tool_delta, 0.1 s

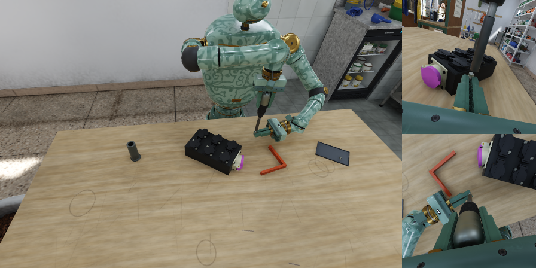R 259 517 668, 0 100 -7, -100 0 5, 34. L 266 692 669, -97 9 -21, -21 0 98, 3. Base. Camera 797, 0 72 69, 100 -1 0

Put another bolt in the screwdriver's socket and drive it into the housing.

R502501503500500500490 L500500500500500500501
